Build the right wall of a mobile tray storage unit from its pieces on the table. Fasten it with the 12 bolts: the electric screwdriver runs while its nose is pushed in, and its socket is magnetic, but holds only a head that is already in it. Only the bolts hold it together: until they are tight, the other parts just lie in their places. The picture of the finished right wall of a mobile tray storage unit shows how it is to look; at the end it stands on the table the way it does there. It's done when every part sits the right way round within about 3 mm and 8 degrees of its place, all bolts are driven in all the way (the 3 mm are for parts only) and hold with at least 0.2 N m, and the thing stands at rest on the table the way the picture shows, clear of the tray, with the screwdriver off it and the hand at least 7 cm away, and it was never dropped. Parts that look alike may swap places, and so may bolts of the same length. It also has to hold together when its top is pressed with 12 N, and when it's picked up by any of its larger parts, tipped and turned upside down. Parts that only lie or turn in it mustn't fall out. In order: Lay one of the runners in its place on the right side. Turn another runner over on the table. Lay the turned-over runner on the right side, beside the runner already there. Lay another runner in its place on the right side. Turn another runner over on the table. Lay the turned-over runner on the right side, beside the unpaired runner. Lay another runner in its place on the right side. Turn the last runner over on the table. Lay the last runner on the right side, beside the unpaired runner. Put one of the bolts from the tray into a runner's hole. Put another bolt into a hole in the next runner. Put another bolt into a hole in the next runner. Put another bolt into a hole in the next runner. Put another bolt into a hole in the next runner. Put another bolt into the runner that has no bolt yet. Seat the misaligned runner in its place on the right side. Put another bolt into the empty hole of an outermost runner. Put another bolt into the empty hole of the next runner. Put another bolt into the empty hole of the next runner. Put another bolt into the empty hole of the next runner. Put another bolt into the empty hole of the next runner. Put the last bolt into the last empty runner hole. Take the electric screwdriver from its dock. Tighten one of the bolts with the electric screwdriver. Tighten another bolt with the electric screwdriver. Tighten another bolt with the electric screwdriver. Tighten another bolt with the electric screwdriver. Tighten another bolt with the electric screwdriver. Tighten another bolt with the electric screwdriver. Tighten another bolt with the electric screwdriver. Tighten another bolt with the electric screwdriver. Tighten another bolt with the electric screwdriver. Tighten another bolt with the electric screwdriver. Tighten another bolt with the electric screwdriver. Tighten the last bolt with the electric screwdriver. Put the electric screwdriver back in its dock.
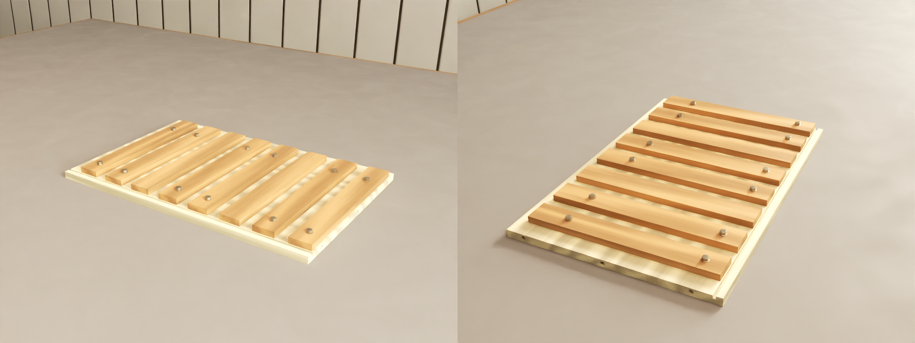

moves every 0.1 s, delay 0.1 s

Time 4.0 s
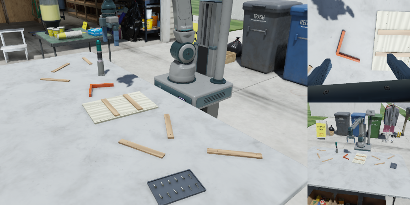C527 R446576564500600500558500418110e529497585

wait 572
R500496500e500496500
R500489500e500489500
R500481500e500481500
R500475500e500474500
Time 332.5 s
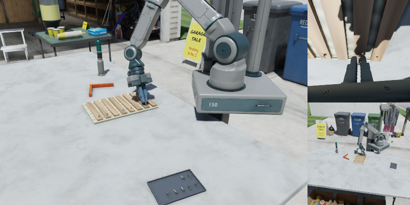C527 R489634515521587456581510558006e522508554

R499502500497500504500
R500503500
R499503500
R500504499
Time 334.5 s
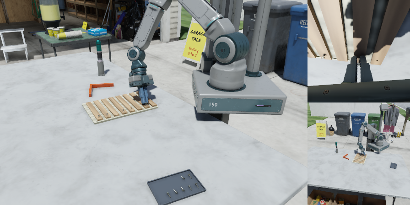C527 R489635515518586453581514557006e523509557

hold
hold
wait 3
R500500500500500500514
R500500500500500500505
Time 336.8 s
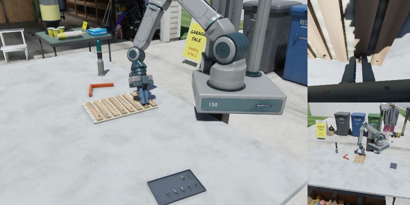C527 R490635515518586453581514557011e524508556

R497479473509502505500
R494486460513503507500
R490493453515503508500
R489497452516502509500
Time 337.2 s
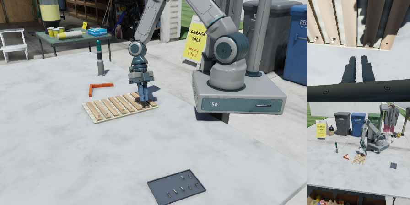C527 R488628502510594466581512557011e523495536

R491499454515502508500e491483429
R494499456514502508500e496487431
R498499459513502507500e502490432
R501499460513502507500e507492431
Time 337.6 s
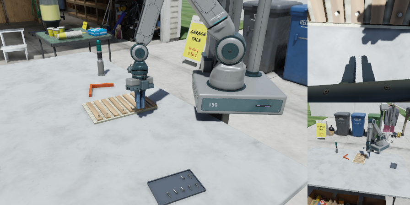C527 R485627484498599486582510557011e521490507

R504499461512502507500
R508498462512502506500e518497433
R513498462511502506500e523499437
R516499462512502507500e525502442
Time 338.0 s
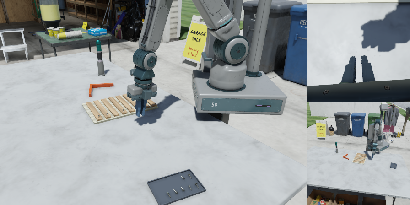C527 R487627468488599504582508556011e528488480

R519500459513502507500
R520500456514502507500
R522499453514501507500
R524500452514501507500
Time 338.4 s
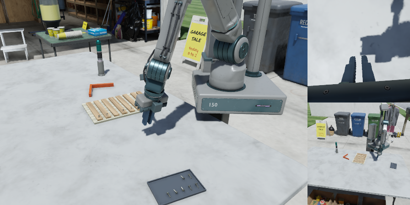C527 R495627451479595522583506555011e540492457

R525500452514501508500
R525499452514501507500
R526499452513501507500
R525499453513501507504
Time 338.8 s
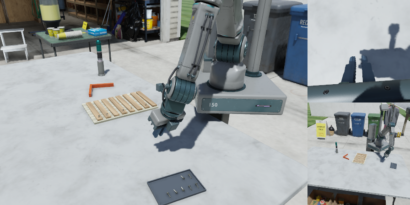C527 R505626430470586541584503555011e551500440

R525500453513501507500
R525501453513501506500
R524502453513501506497
R521504456513501506500
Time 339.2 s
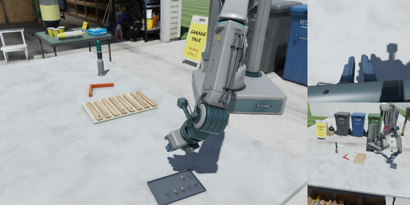C527 R516626411463574556584501554013e560514425

R515514465511500506500
R509522476508500504500
R503521488504500502500
R500515496501500501500
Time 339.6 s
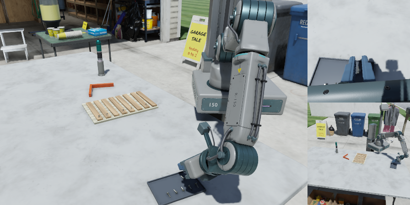C527 R522632397459562566585500553012e564532415

R500507500
R500503500
hold
hold
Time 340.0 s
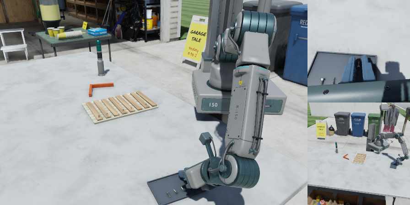C527 R522635397458562566585500553012e564533415

hold
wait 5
R500503500500503500500
R499506499500505500500
R499507499
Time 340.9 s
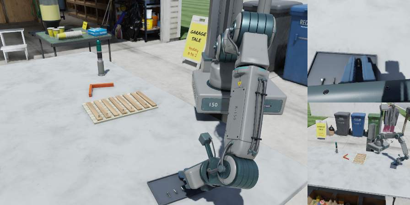C527 R522636397460562568586500550012e563535414

R500505500500502500500
R500504500
R499504500
hold
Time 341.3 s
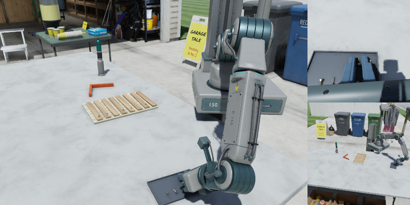C527 R521638397462562569587500549012e562537414

hold
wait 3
R500501500500500500488
hold
hold
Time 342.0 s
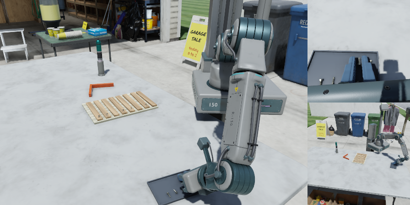C527 R521638397462562569587500549006e562537414

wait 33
R500499500
R500490501
R499479505498500499500
R495470515495499497500
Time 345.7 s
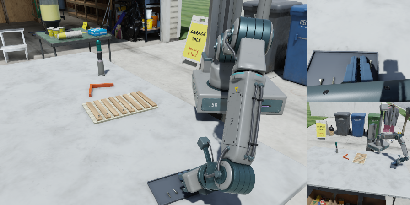C527 R521636397462562568587500549006e562533415

R490469527492499495500
R484480537490500494500
R481493543489500493500
R478500545488499493500
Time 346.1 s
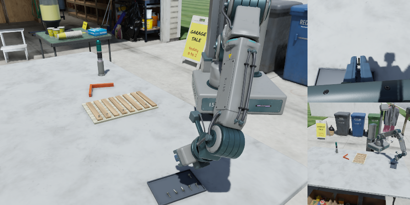C527 R517626409466572560587500550006e557513427

R477499545488499493500
R477498545488499493500
R477498545488499493500
R477499546488499493500
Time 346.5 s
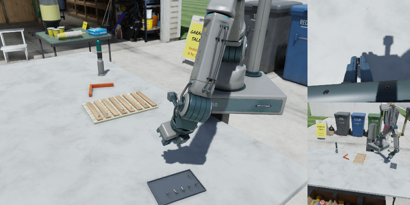C527 R507626428473585546586500551006e549500441

R478500547488499492500
R480500547488499492500
R481499548487499492500
R483499549487499492500
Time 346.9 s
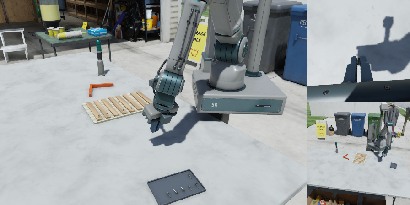C527 R498626447482594529585499553006e539491459

R485500549487499492500
R487501546488499493500
R489500543489499493500
R492500544489499492500e480498562
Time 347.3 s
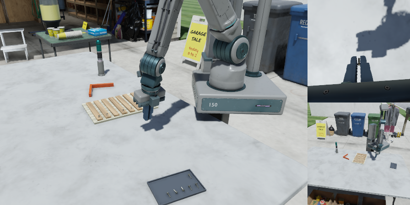C527 R492626467493599512584500554006e528488482

R495500548487499491500e484500566
R499500548486499491500
R504499545486499492500
R508499544487499492500e501507567
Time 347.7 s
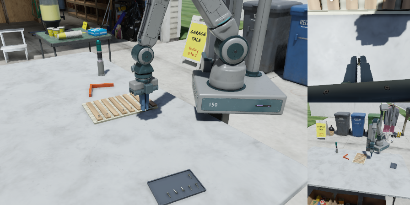C527 R490626486505600493583500555006e523488511

R512499546486499491500
R514500548485499490500
R515502550485499489500
R513506546486499490500
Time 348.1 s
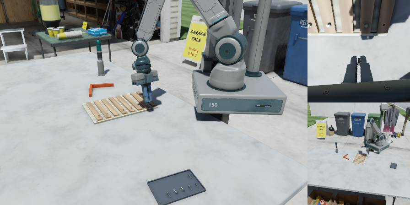C527 R495625505518595474582500557006e526494538

R508514536489499492500
R502519524492499494500
R500518512
R500513504
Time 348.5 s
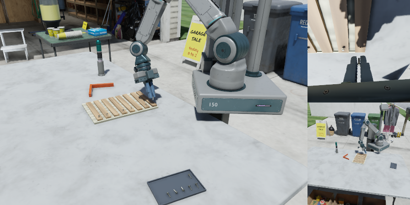C527 R498631518528587460582500558006e525504552

hold
R499501500500500500500
hold
R500500500
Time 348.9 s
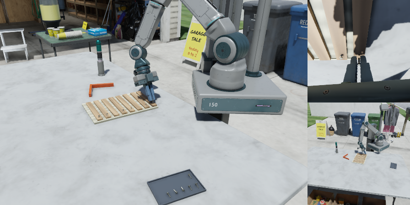C527 R498633519529587460582500558006e524505553

hold
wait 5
R500501500499500501500
R500502501499500502500
R500503501
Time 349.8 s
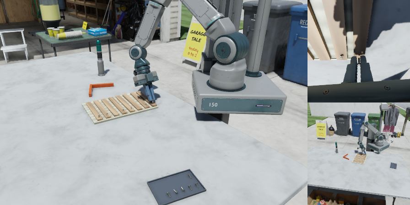C527 R498634519528587460582501558006e524506554

R500503501
R500503500
R500503500
R500503500
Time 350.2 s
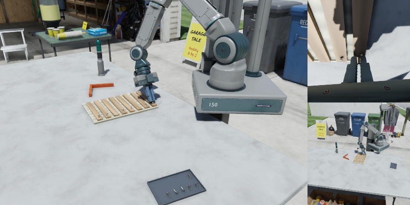C527 R498635519527587459582502558006e524507554

R500502500
hold
hold
hold
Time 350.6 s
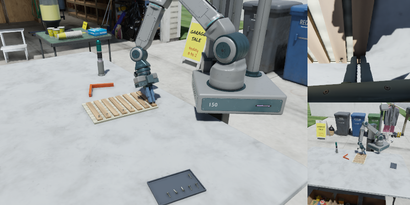C527 R498636519527587459582502558006e523507554

hold
hold
R500500500500500500514
R500500500500500500505
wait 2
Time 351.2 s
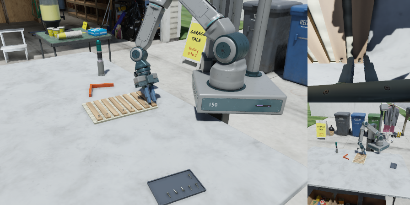C527 R498636519527587459582502558011e523507554

hold
hold
hold
hold
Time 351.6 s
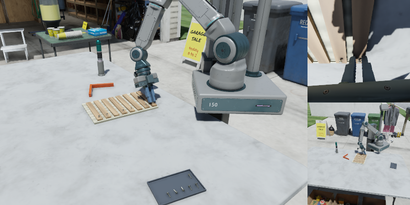C527 R498636519527587459582502558011e523507554

hold
hold
hold
hold
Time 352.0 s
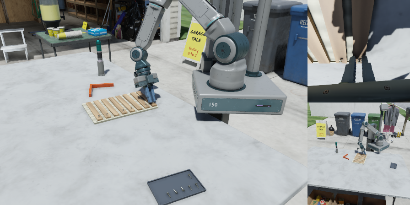C527 R498636519527587459582502558011e523507554

hold
hold
hold
hold
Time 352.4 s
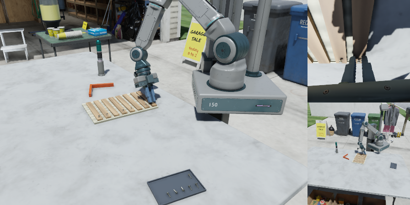C527 R498636519527587459582502558011e523507554

hold
hold
hold
hold
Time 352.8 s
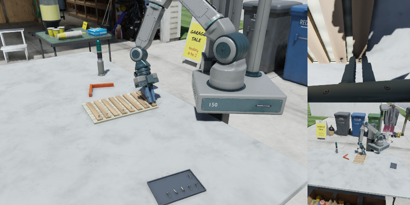C527 R498636519527587459582502558011e523507554

hold
hold
hold
hold
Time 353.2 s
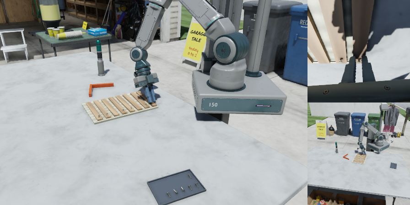C527 R498636519527587459582502558011e523507554

hold
hold
hold
hold
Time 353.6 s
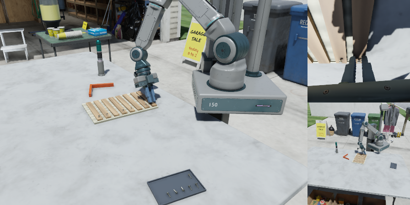C527 R498636519527587459582502558011e523507554

hold
hold
hold
hold
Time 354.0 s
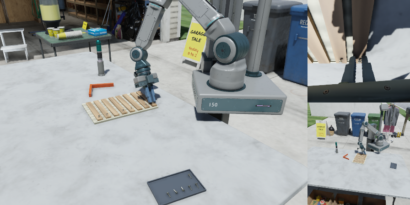C527 R498636519527587459582502558011e523507554

hold
hold
hold
hold
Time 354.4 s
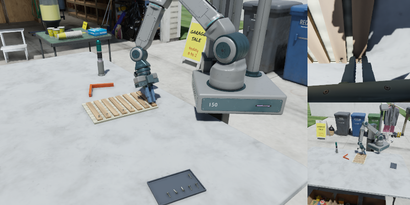C527 R498636519527587459582502558011e523507554

hold
hold
hold
hold
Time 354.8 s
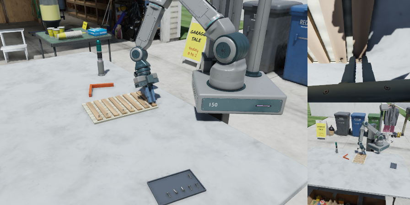C527 R498636519527587459582502558011e523507554

hold
hold
hold
hold
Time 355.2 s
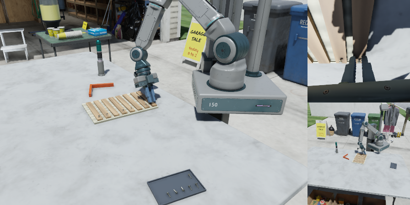C527 R498636519527587459582502558011e523507554

hold
hold
hold
hold
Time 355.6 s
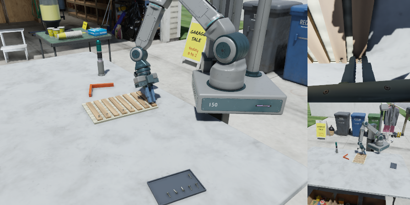C527 R498636519527587459582502558011e523507554

hold
hold
hold
hold
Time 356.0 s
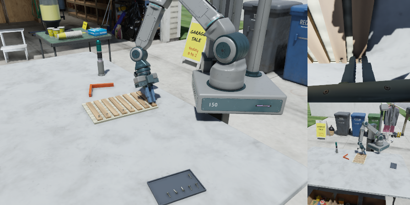C527 R498636519527587459582502558011e523507554

hold
hold
hold
hold
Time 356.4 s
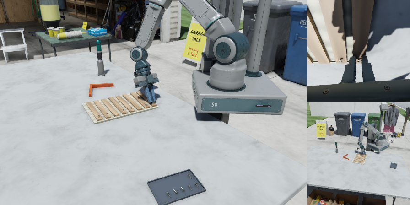C527 R498636519527587459582502558011e523507554

hold
hold
hold
hold
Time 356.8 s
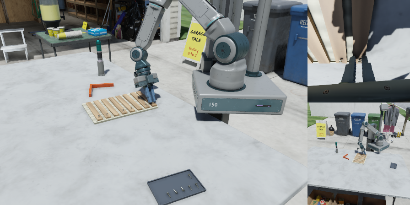C527 R498636519527587459582502558011e523507554

hold
hold
hold
hold
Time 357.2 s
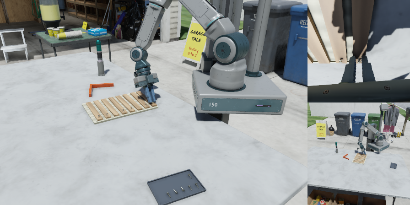C527 R498636519527587459582502558011e523507554

hold
hold
hold
hold
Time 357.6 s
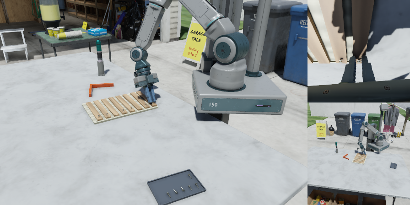C527 R498636519527587459582502558011e523507554

hold
hold
hold
hold
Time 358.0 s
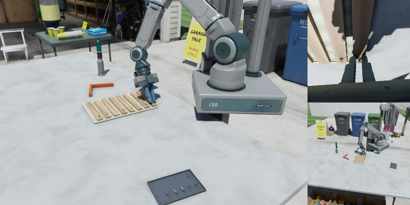C527 R498636519527587459582502558011e523507554

hold
hold
hold
hold
